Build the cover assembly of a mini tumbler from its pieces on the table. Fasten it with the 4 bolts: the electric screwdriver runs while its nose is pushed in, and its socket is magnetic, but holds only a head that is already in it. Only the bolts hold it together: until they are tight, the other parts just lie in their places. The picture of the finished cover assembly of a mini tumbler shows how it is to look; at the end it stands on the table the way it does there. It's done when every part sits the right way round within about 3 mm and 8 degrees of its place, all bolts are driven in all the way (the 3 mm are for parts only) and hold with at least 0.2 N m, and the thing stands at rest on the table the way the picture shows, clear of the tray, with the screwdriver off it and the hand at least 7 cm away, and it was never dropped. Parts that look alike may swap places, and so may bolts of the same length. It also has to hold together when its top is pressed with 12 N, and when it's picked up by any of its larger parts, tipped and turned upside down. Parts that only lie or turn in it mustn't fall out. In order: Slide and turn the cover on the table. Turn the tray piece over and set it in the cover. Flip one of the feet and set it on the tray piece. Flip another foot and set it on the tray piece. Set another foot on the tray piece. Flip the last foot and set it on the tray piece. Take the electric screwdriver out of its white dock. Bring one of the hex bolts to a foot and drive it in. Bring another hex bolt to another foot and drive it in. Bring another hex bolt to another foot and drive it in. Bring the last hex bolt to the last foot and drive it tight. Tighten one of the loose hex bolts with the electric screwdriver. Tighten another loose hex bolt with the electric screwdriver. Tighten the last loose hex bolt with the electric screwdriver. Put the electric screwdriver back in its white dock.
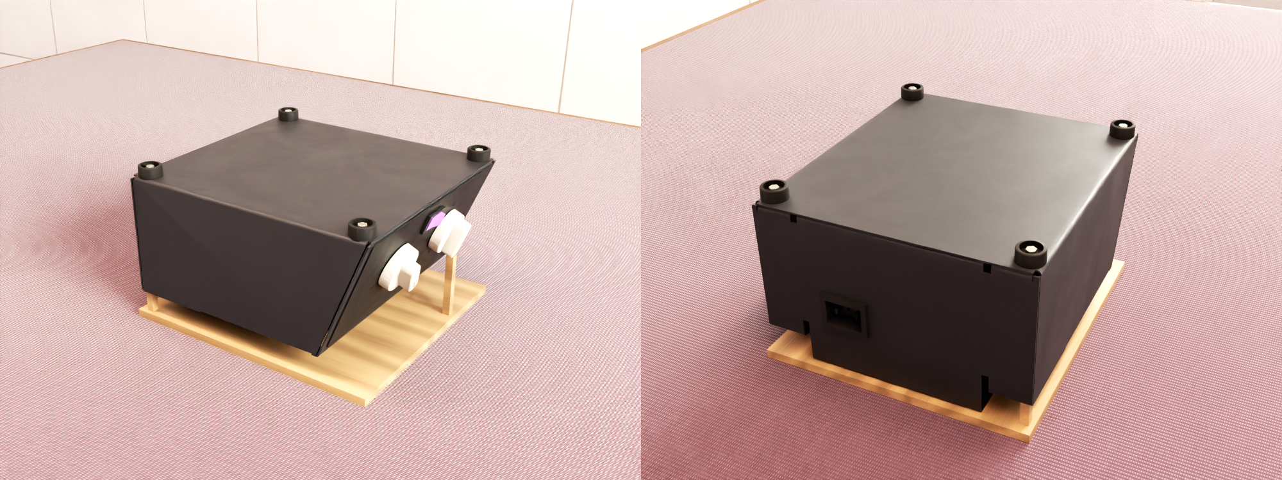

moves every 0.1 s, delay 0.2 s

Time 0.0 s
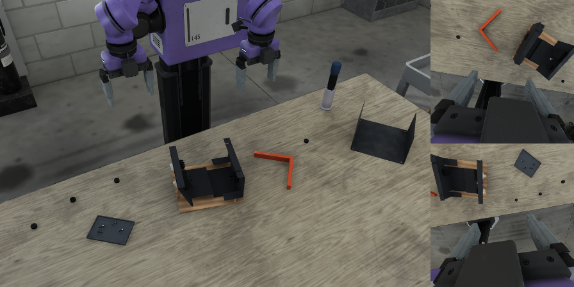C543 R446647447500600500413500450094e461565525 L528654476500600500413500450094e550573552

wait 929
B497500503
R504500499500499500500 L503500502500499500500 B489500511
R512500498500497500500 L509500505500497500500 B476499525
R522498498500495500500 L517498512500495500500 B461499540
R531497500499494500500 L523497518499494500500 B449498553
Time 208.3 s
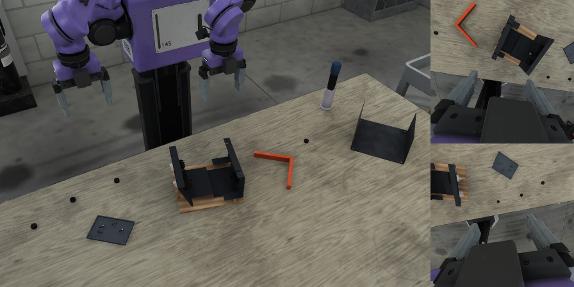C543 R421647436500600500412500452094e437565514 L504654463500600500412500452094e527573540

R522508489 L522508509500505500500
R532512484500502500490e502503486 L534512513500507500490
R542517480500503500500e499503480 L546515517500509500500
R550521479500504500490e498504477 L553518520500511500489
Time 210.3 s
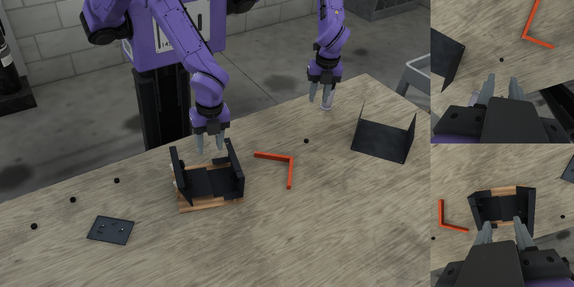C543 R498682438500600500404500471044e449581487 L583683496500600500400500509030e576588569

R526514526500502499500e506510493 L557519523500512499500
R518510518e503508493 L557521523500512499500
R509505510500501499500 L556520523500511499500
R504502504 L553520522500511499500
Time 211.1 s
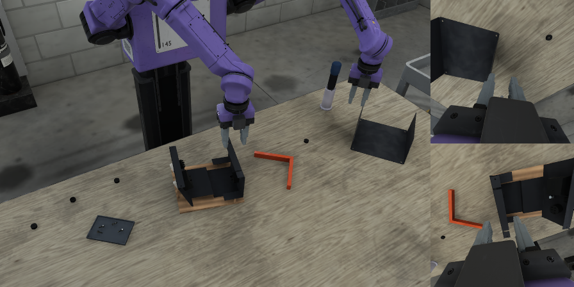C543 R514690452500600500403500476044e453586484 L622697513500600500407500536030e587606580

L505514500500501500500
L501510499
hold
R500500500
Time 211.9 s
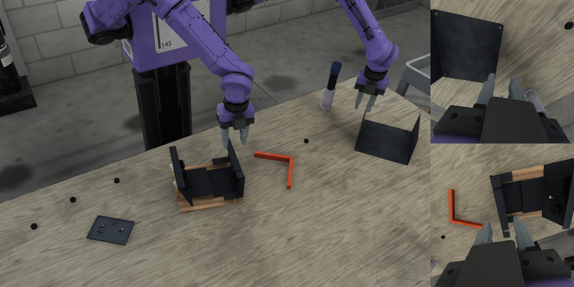C543 R513690452501600500403501476044e453586484 L628705515500600500409500540030e589612578

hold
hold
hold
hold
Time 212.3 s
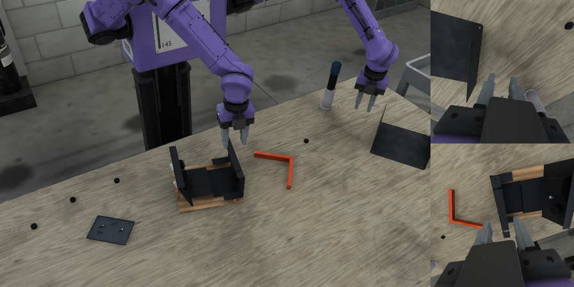C543 R514690452501600500403501476044e453586484 L628705515500600500408500540030e589612578

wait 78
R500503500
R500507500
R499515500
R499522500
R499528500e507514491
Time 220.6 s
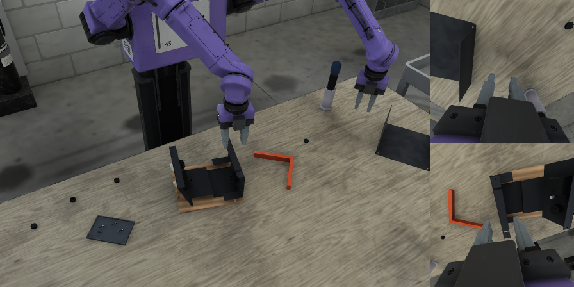C543 R514691452501600500403501476044e453587484 L628705515500600500408500540030e589612578

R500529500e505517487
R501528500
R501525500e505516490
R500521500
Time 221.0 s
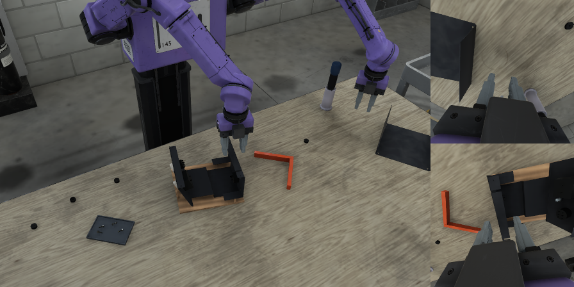C543 R513700452500600500403500476044e456591481 L628705515500600500408500540030e589612578

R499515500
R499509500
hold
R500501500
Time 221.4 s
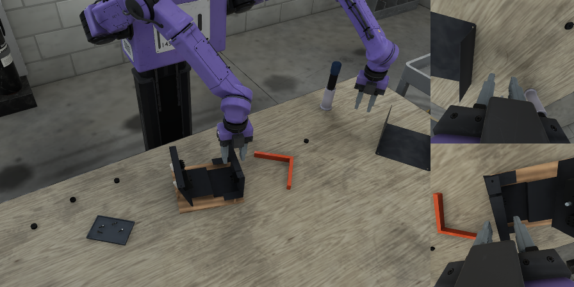C543 R514707452500600500403500476044e457596478 L628705515500600500408500540030e589612578

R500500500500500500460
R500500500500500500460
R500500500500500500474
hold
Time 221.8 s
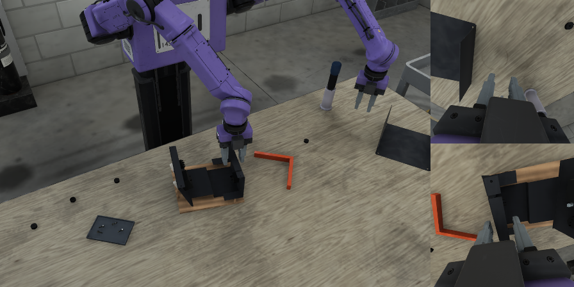C543 R514709452500600500403501476026e458596478 L628705515500600500408500540030e589612578

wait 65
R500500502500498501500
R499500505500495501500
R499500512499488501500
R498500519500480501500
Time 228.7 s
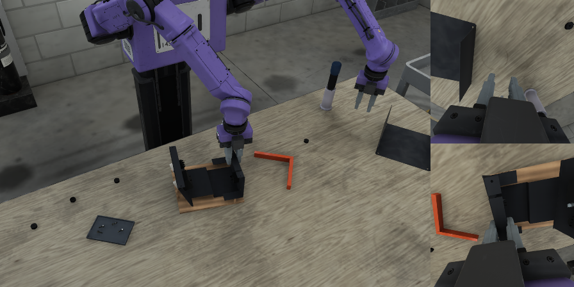C543 R514709452501600500403501476020e457596478 L628705515500600500408500540030e589612578

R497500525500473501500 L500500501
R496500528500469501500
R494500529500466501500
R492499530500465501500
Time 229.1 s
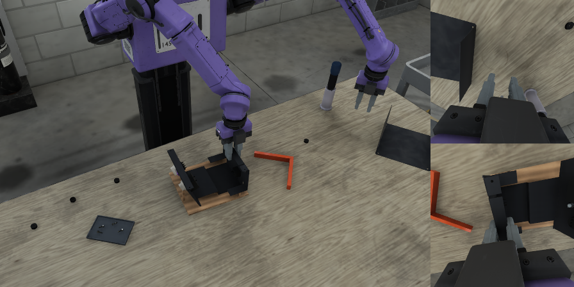C543 R513709459501600500411501454020e457595479 L628705515500600500408500540030e589612578

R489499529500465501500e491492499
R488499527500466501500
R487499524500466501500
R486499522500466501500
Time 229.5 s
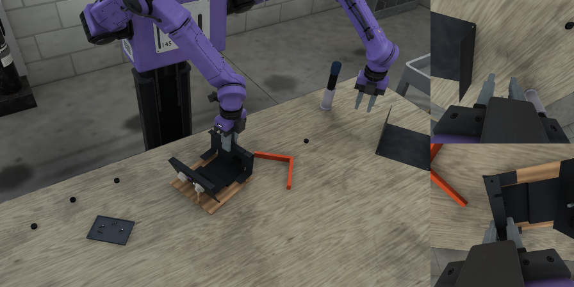C543 R511709469501600500438501422020e455592479 L628705515500600500408500540030e589612578

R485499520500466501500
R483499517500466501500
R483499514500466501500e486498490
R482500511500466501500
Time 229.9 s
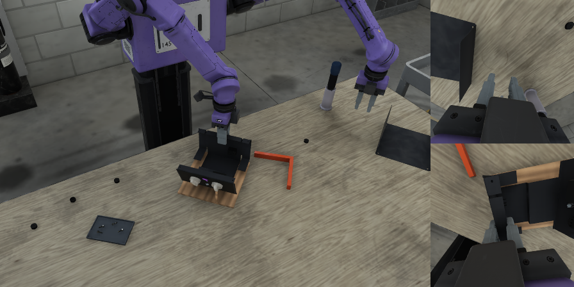C543 R506709476501600500475501403020e451590478 L628705515500600500408500540030e589612578

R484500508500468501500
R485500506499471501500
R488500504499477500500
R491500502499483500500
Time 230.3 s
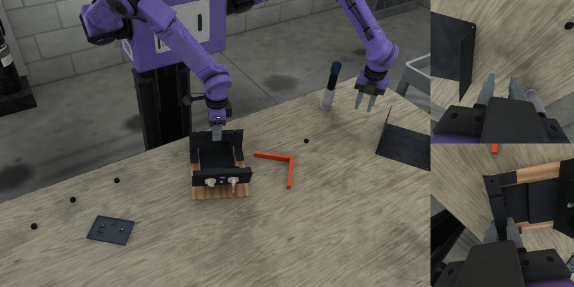C543 R500709480501600501515501401020e446589474 L628705515500600500408500540030e589612578

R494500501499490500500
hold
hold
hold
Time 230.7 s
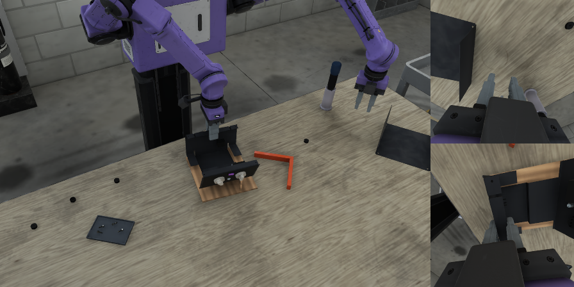C543 R497709481501600501533500406020e444589472 L628705515500600500408500540030e589612578

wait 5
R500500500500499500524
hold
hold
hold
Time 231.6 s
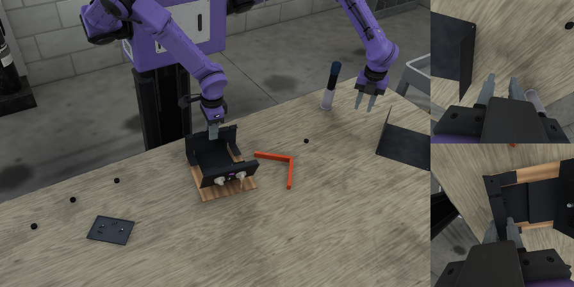C543 R497709481500600501533500406029e443589472 L628705515500600500408500540030e589612578

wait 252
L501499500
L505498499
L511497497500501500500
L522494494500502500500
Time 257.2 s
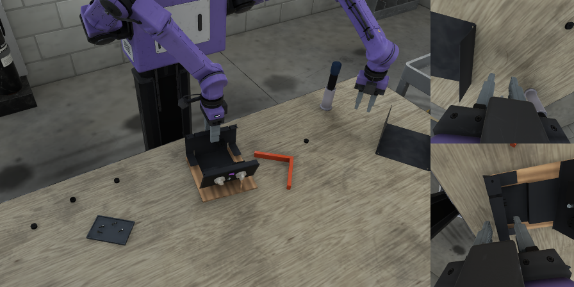C543 R497709481500600501534500406044e443589472 L628705515500600500408500540030e589612578

L531492491500503500500
L541490488500503499500
L543492487500503499500
L538496488500503499500
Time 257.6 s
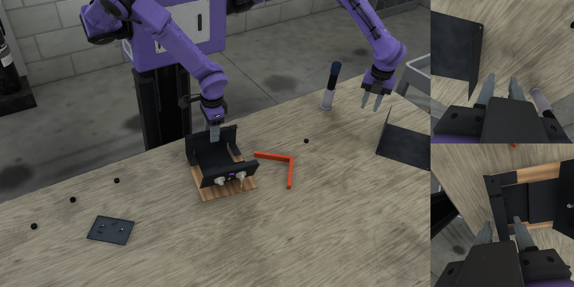C543 R497709481500600500534500406044e443589472 L635703514500600500409500542030e589613574

L528502491
L516507494
L508511497
L502510499
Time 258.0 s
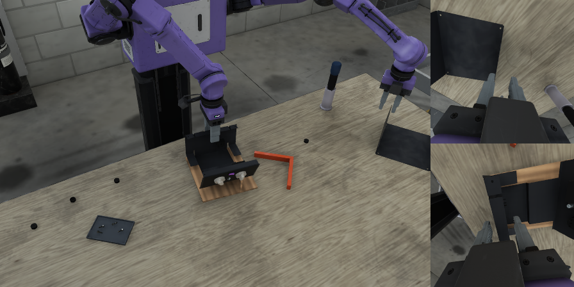C543 R497709481500600500534500406044e443589472 L648701510500600501411500545030e589620562

L500508500
hold
hold
hold
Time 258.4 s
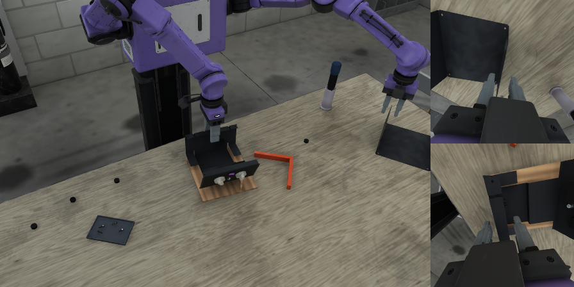C543 R497709481500600501534500406044e443589472 L650705509500600500411500545030e588624559

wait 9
L500500500500501500500
hold
hold
hold
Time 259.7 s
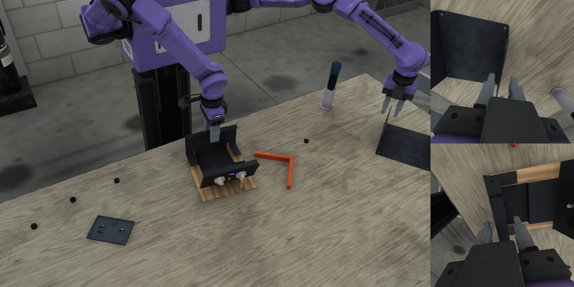C543 R497709481500600501534500406044e443589472 L650705509501600500411500545030e588624560

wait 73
L500501500
L501504500
L501510500
L501518500
L500525500
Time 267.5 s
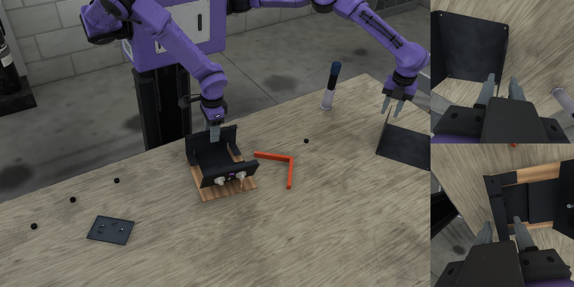C543 R497709481500600501534500406044e443589472 L650706509500600500411500546030e588624559

L500530500
L500532500
L501532500
L500529500499499500500
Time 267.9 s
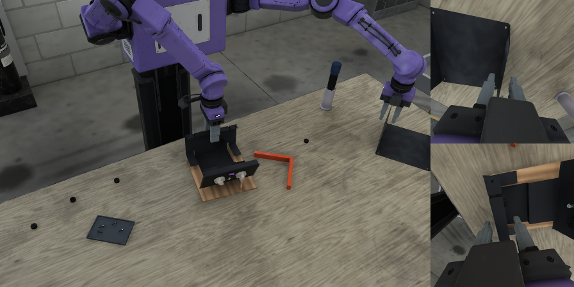C543 R497709481500600501534500406044e443589472 L650713509500600500411500546030e588629557

L500523500
L500515499
L500508499
hold
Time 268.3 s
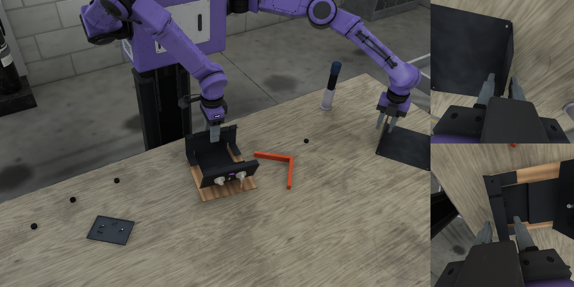C543 R497709481500600501534500406044e443589472 L650724509500600500411500545030e587637554

hold
L500499500500500500470
L500499500
hold
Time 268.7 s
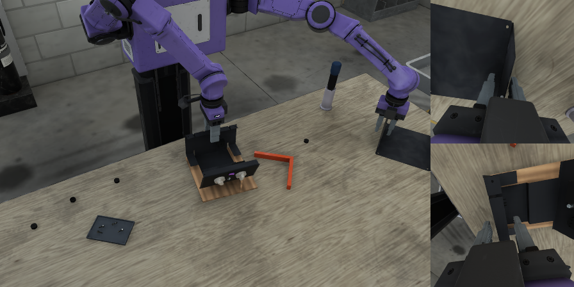C543 R497709481500600501534500406044e443589472 L650726509500600500411500545030e586639553

hold
hold
hold
hold
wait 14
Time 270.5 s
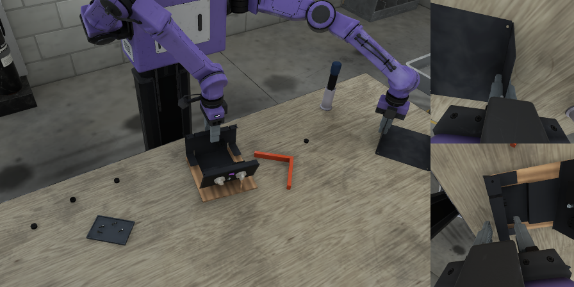C543 R497709481500600501534500406044e443589472 L650726509500600500411500546005e586639553

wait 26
R500497500 L500496500
R500494500 L500491500
R500488500 L499481500500498500500
R499482500500501500505 L496470499500495499500
R498472498504504501500 L489456499499491498500
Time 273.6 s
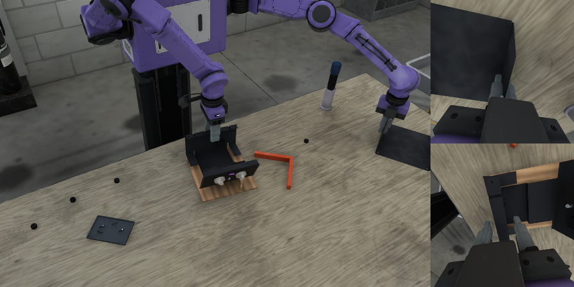C543 R497708481500600501534500406044e443589472 L650725509499600500411499545005e586639553

R497463496508508502512e471496488 L479449501499486498500e507446533
R498455493516514503500 L467445504499480498500
R498449490523520504513 L457445506499476499500
R499443487530526503500 L449446506499473500500
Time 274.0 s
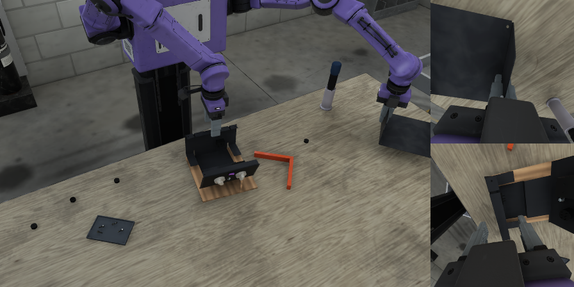C543 R497698480499600506529506404061e437586471 L646711509499600501406499533005e588626559

R499438485534529502513 L445448505499471502500
R501434484536531499500 L440451502499471504500
R502431483537531496506e456517484 L437454499499472507500e485464528
R504430482536531492500 L433460496498475511500
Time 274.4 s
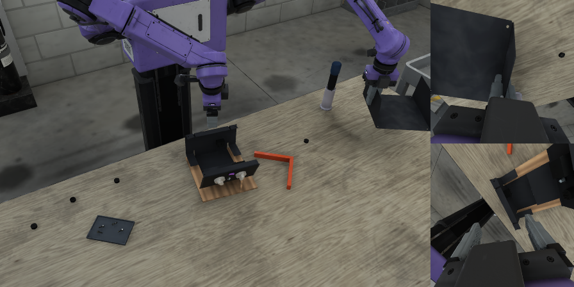C543 R497678475502592539499539408087e423589464 L629694511498600500400498500005e587607573

R504430480535531489500 L429465494496477514500
R505430477534532485500 L428468489494480519500
R505430475533532482500 L428466484492482523500e495494523
R505429473531532479500 L429461477489487528500
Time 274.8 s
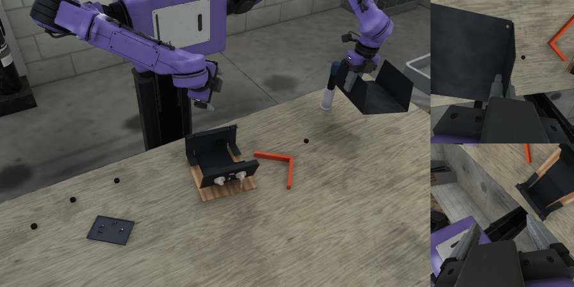C543 R499654469530567568475574438093e408594459 L606681509485599494406484469005e582596582

R505429472529531477500 L431455471485491532500
R505433472525529476500 L435450468482495536500
R504440474521527477500 L440447468480496539500
R503454479516521481500 L446443469479498540500
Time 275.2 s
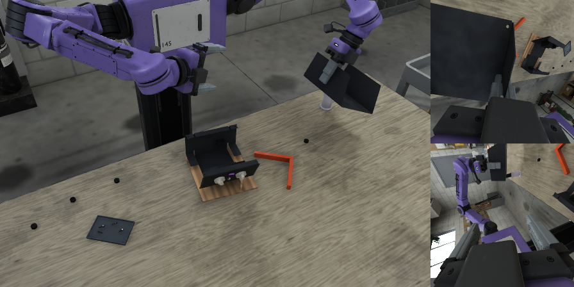C543 R501630460568530567480595478093e391601459 L582668501454585476424448460005e581596590

R501467485511515486500 L451439470478498540500
R501482492506509492500 L455434473478499540500
R500492496 L459432476478499540500
L463432480478499540500
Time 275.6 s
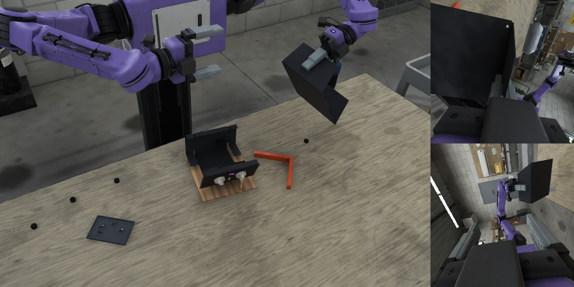C543 R502614453586502552498600499093e380607461 L563649490422546457460411477005e585606594

R499499500 L468435482478499540500
L473440486478500540500
L479445489478500540500
L484451492478500540500
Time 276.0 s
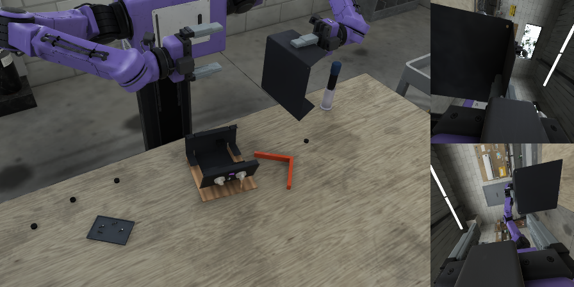C543 R502613452587500549500600500093e378608461 L551626482413492451507400504005e588614592

L489456494478500541500
L495466497478500541500
L502476500478500541500
L509487504478500541500
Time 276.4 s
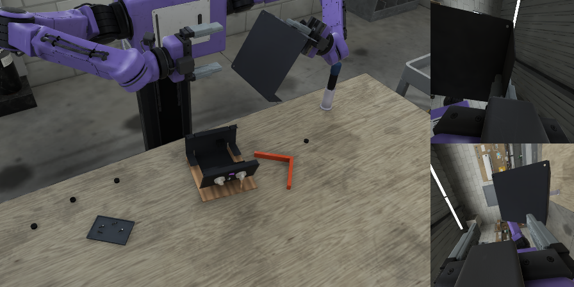C543 R502613452587500549500600500093e378608461 L545609480430440461552420530006e590619583

L514496507478500541500
L516503508479500538500
L515507508482500533500
L512506507485500526500
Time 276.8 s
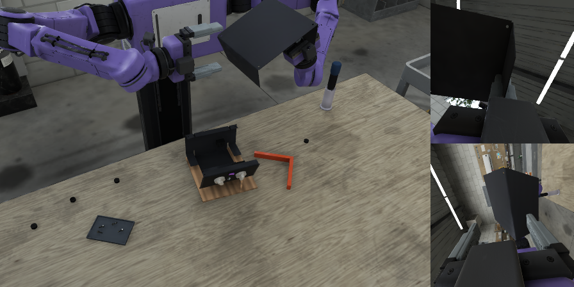C543 R502613452587500549500600500093e378608461 L549605481468407482581463546006e591629568

L508505506490500519500
L504502504494500512500
hold
hold
